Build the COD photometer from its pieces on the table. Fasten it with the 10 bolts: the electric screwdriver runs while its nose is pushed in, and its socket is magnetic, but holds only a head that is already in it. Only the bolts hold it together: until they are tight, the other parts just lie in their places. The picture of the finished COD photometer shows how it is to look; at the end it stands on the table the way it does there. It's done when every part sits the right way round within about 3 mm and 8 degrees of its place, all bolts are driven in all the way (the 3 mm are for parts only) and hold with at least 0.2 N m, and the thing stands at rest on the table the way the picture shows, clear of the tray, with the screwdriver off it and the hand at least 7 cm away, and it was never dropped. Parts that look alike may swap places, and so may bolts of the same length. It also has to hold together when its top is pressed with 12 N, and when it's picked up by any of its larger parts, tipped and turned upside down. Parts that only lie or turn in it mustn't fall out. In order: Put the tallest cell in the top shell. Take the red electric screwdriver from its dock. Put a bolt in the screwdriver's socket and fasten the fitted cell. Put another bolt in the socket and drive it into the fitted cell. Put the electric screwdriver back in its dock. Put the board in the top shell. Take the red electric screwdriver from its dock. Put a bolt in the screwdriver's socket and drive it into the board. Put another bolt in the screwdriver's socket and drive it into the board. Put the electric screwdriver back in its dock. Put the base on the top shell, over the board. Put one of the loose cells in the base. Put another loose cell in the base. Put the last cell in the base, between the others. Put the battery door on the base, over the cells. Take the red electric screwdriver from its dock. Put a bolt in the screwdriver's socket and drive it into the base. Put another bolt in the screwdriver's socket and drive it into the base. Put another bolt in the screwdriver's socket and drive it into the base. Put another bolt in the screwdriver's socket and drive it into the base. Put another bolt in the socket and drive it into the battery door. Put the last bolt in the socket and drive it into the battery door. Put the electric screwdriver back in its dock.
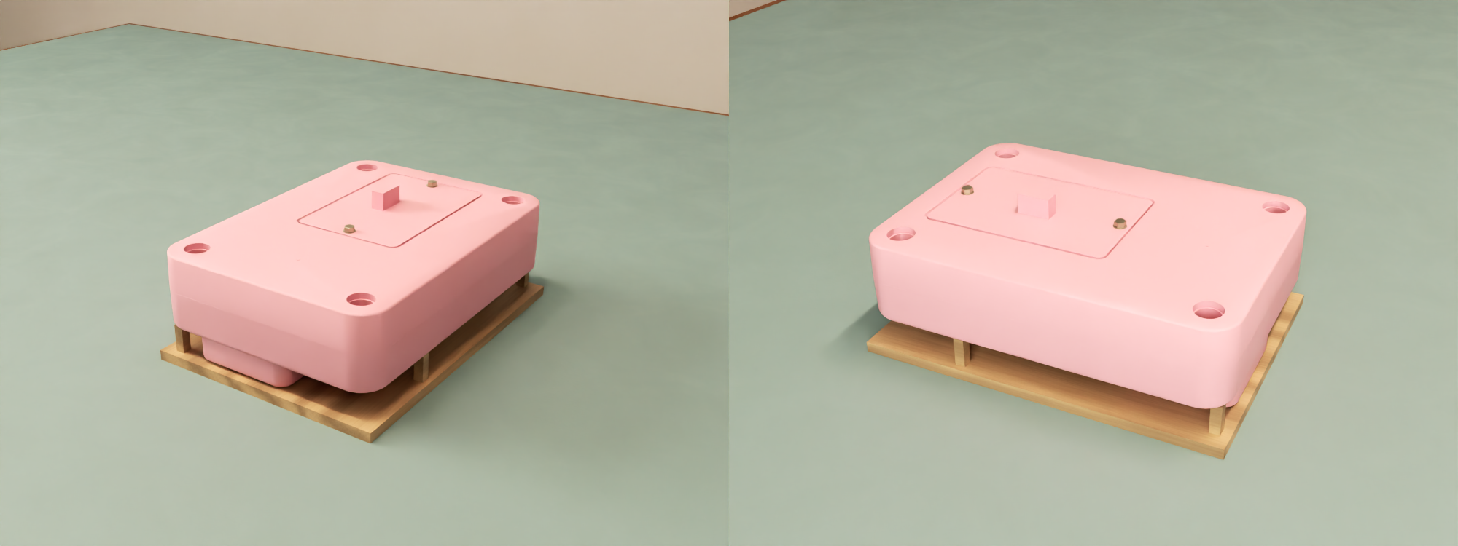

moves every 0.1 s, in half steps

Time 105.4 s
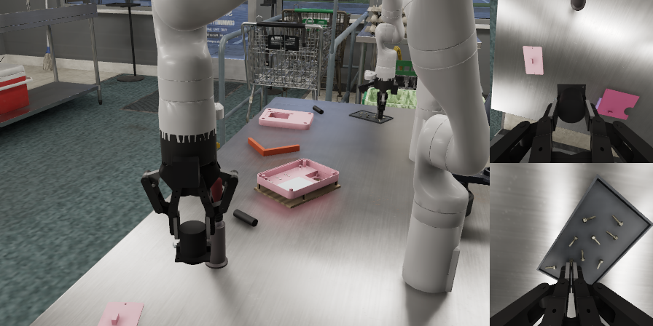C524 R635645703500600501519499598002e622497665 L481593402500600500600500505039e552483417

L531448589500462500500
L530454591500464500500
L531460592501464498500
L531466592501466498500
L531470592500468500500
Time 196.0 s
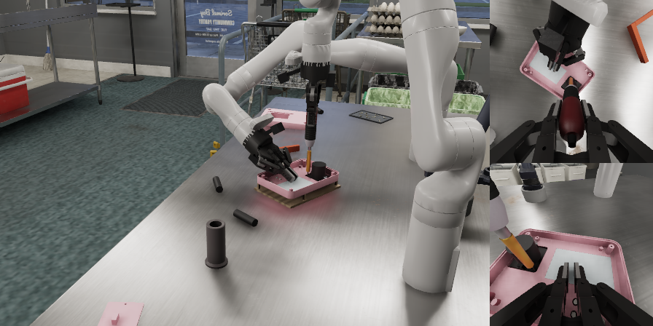C524 R532639544566552446438498422008e541559616 L545601554500600501520499598029e577484492

L500504500
hold
L501502498
L501502498
L501502498
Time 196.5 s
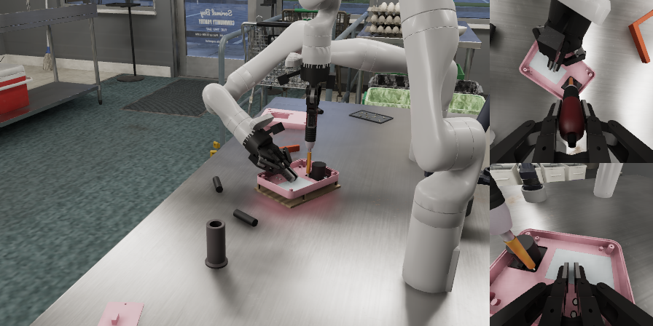C524 R532639544566552446438498422008e541559616 L545602554500600501520499598029e577484492

L500502500
L500502500
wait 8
L500500500
L500502500
L500504500
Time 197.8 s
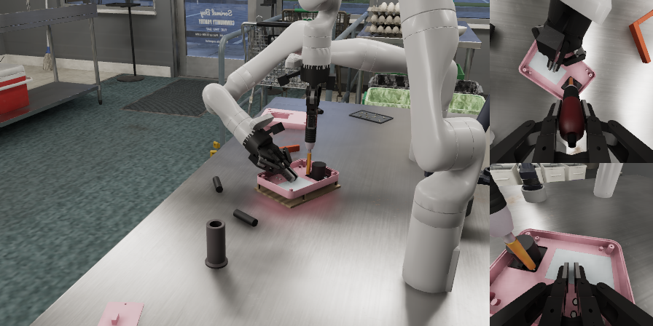C524 R532639544566552446438498422008e541559616 L545603554500600501520499598029e577484492

L500504500
L500504500
hold
L500504500
L500506500
L500508500
L500510500
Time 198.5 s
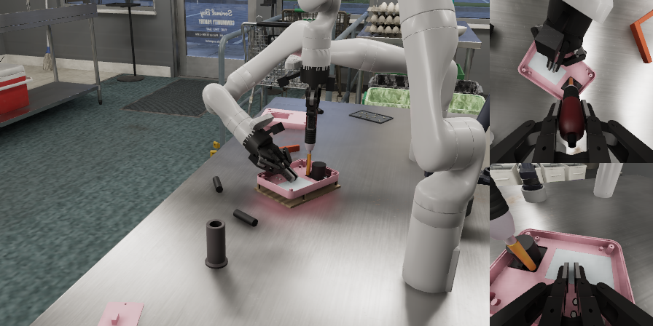C524 R532639544566552446438498422008e541559616 L545604554500600501520499598029e577485493

L500512500
L501514498
hold
L500512497
hold
